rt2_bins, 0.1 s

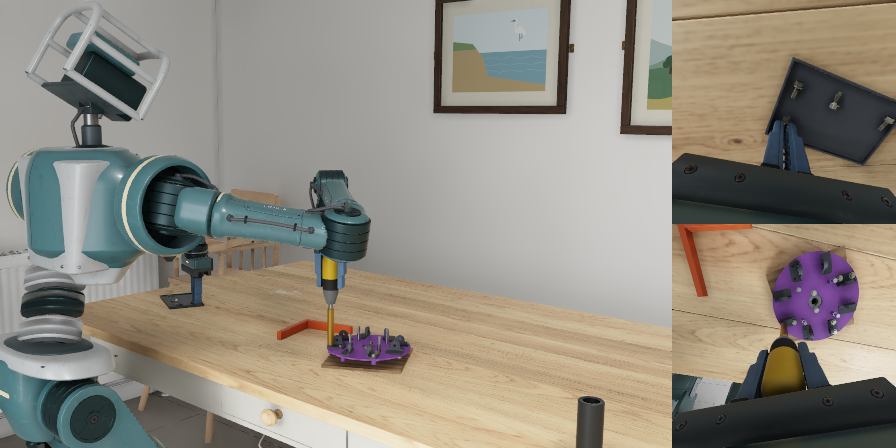R 432 -254 173, 0 0 -100, 41 -91 0, 36. L 529 349 18, 0 0 -100, 29 96 0, 4. Base. Camera -783 -1405 543, 72 68 -14, 68 -73 0

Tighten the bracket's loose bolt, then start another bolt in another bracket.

0 128 128 128 128 128 128 255 128 128 128 128 128 128 255 128 128 128
